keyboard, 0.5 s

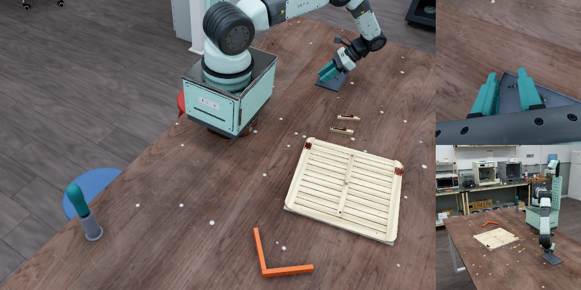R 419 866 1184, -67 74 -2, -2 1 100, 30. Camera 903, 0 73 68, 100 0 0

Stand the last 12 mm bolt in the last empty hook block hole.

> x10
